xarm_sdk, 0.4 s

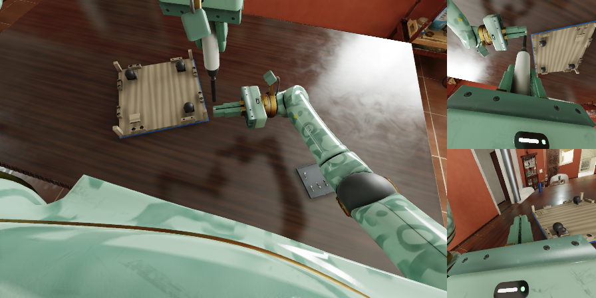R 438 126 898, -42 91 -1, 91 42 -1, 2. L 442 134 1096, 31 3 -95, -9 100 0, 30. Base. Camera 137 18 1324, 42 13 -90, 29 -96 0
right.set_servo_cartesian([437.9, 126.3, 897.9, -137.2, -89.5, 72.2])
right.set_gripper_position(18)
left.set_servo_cartesian([441.8, 134.5, 1096.1, 179.9, 18.0, -175.1])
left.set_gripper_position(229)
base.move(0.0, 0.0, 0.0)

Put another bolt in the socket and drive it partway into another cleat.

right.set_servo_cartesian([437.8, 126.3, 898.0, -138.6, -89.5, 73.6])
right.set_gripper_position(42)
left.set_servo_cartesian([440.5, 134.0, 1092.0, 179.9, 18.0, -175.1])
left.set_gripper_position(0)
